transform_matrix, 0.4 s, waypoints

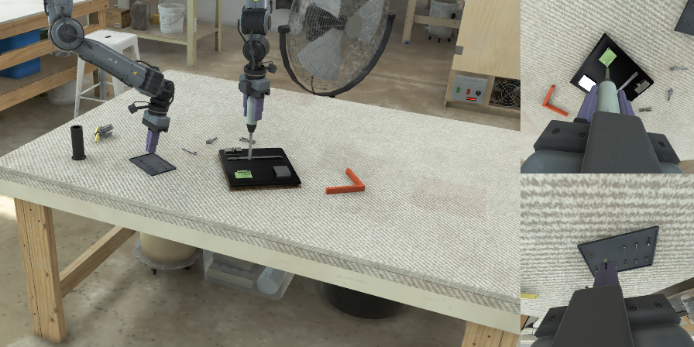R 239 -46 809, 1 -24 -97, 100 -5 2, 2. L 538 145 989, 0 -1 -100, -100 0 0, 35. Base. Camera 1841 -1016 1663, -65 61 -45, 66 75 6
right matrix: 0.057 0.998 0.008 0.239 0.970 -0.054 -0.235 -0.046 -0.235 0.021 -0.972 0.809; gripper: 0.002
left matrix: 0.004 -1.000 0.003 0.538 -1.000 -0.004 -0.006 0.145 0.006 -0.003 -1.000 0.989; gripper: 0.035
base: 0.000 0.000 0.000

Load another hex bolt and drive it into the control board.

right matrix: 0.238 0.960 0.151 0.299 0.961 -0.255 0.106 -0.036 0.140 0.120 -0.983 0.829; gripper: 0.000
left matrix: 0.004 -1.000 0.002 0.539 -1.000 -0.004 -0.006 0.144 0.006 -0.002 -1.000 1.008; gripper: 0.000
